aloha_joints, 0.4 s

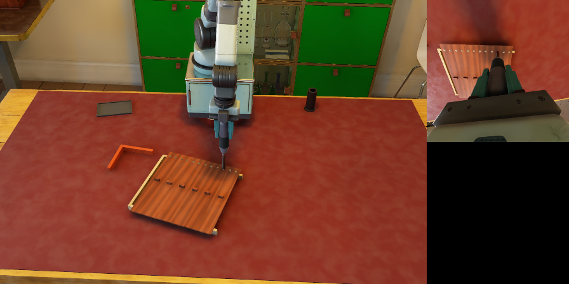R joints -21 26 -13 130 14 24 1, 361 27 191, 3 0 -100, 9 100 0, 34. Camera 1525 58 1129, -77 -4 -64, -5 100 -1
[-0.359, 0.459, -0.232, 2.263, 0.236, 0.423, 0.021, 0.36]

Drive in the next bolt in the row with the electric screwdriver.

[-0.356, 0.463, -0.229, 2.265, 0.238, 0.418, 0.019, 0.01]
